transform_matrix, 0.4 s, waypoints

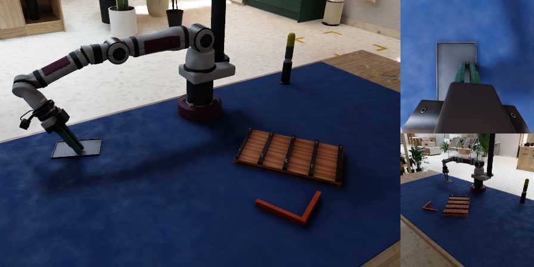R 44 -477 18, 24 41 -88, 87 -49 1, 10. Camera 1036 -634 653, -72 45 -53, 52 85 1
matrix: 0.427 0.872 0.242 0.044 0.768 -0.490 0.411 -0.477 0.477 0.010 -0.879 0.018; gripper: 0.010

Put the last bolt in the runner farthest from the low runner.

matrix: 0.425 0.872 0.245 0.044 0.770 -0.490 0.409 -0.477 0.476 0.015 -0.879 0.020; gripper: 0.000
